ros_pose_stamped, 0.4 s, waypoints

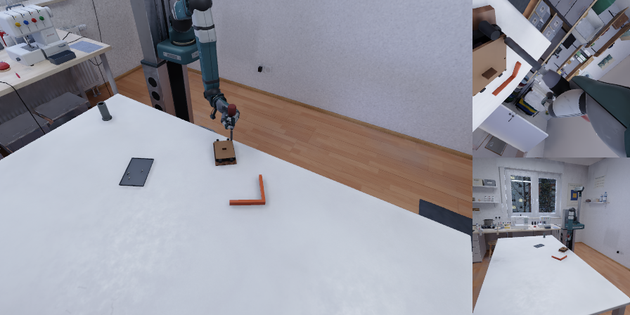R 549 -412 157, 27 -96 -2, 96 27 8, 0, tips 35 65 102, 20 40 65, 5 40 64. Base. Camera 942 -1101 780, -31 63 -71, 89 46 2
pose: {position: {x: 0.5494, y: -0.4122, z: 0.1566}, orientation: {x: 0.451, y: 0.552, z: -0.401, w: 0.576}}
gripper: {position: 0.0000}
thumb: {thumb_x: 0.0346, thumb_y: 0.0649, thumb_z: 0.1024}
index: {index_x: 0.0201, index_y: 0.0397, index_z: 0.0646}
middle: {middle_x: 0.0053, middle_y: 0.0403, middle_z: 0.0637}
base: {forward: 0.0000, left: 0.0000, turn_left: 0.000}

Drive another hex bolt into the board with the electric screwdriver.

pose: {position: {x: 0.5489, y: -0.4120, z: 0.1535}, orientation: {x: 0.446, y: 0.551, z: -0.404, w: 0.578}}
thumb: {thumb_x: 0.0342, thumb_y: 0.0656, thumb_z: 0.1020}
index: {index_x: 0.0213, index_y: 0.0487, index_z: 0.0578}
middle: {middle_x: 0.0056, middle_y: 0.0433, middle_z: 0.0606}
base: {forward: 0.0002, left: 0.0000, turn_left: 0.000}
